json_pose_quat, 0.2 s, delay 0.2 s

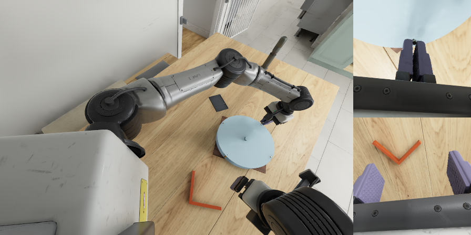R 362 38 274, 13 11 -98, 64 -77 0, 94. L 629 345 91, -19 -5 -98, -22 98 0, 5. Base. Camera 165 66 680, 4 49 -87, 100 -8 0
{"right": {"position": [0.362, 0.038, 0.274], "rotation": [0.031, -0.936, -0.341, -0.083], "gripper": 0.094}, "left": {"position": [0.629, 0.345, 0.091], "rotation": [0.100, 0.110, -0.989, 0.013], "gripper": 0.005}, "base": [0.000, 0.000, 0.000]}

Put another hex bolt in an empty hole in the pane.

{"left": {"position": [0.645, 0.350, 0.076], "rotation": [0.101, 0.111, -0.989, 0.014], "gripper": 0.000}}
